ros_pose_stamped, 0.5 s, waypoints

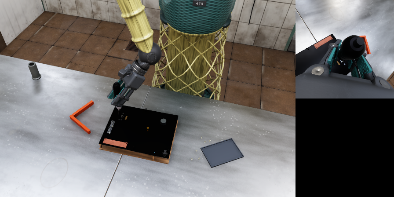R 654 -305 937, 36 -54 -76, -85 -53 -2, 29. Base. Camera 1410 -82 1762, -68 -9 -73, -13 99 0
pose: {position: {x: 0.6545, y: -0.3055, z: 0.9369}, orientation: {x: 0.819, y: -0.458, z: 0.307, w: 0.158}}
gripper: {position: 0.0290}
base: {forward: 0.0000, left: 0.0000, turn_left: 0.000}

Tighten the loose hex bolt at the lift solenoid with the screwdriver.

pose: {position: {x: 0.6542, y: -0.3048, z: 0.9352}, orientation: {x: 0.819, y: -0.458, z: 0.306, w: 0.158}}
gripper: {position: 0.0000}
